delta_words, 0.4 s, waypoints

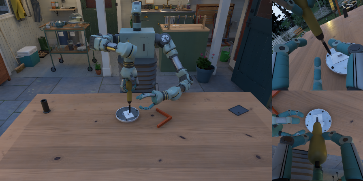R -50 554 953, -3 100 6, -97 -4 26, 24, tips 0 -21 146, 18 9 145, -16 9 146. L 16 649 963, -94 1 -33, -33 -1 94, 57, tips 0 37 147, 32 -18 147, -32 -19 147. Base. Camera 1545, -1 51 86, 100 1 0

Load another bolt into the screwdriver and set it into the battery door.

R down 14 near 3 tipaway 0 close 15t499532479i467477472m531480477 L near 1 tipaway 0 open 1t500501500i500500500m500500500 B500500500
